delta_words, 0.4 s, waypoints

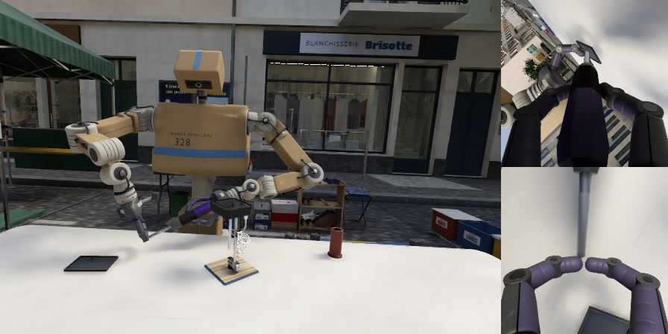R -323 364 783, 33 93 14, 41 0 -91, 2, tips 0 -10 129, 0 8 129. L -193 299 843, -84 32 -43, 51 75 -43, 27, tips 0 23 145, 0 -20 146. Base. Camera 409, 1 14 99, 100 -4 0

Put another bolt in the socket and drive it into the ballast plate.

R right 1 open 14t500492501i500506501 L left 1 up 1 tipaway 0 close 15t500474488i500535483 B500500500
